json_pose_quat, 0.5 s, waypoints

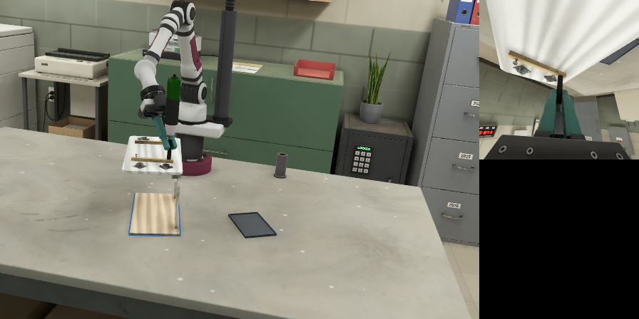R 488 76 242, 53 51 -68, -69 72 0, 10. Camera 1778 473 669, -94 -15 -32, -19 98 9
{"arm": {"position": [0.488, 0.076, 0.242], "rotation": [0.373, -0.341, 0.850, 0.149], "gripper": 0.010}}

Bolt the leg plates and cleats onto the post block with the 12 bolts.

{"arm": {"position": [0.489, 0.076, 0.242], "rotation": [0.374, -0.341, 0.850, 0.147], "gripper": 0.000}}
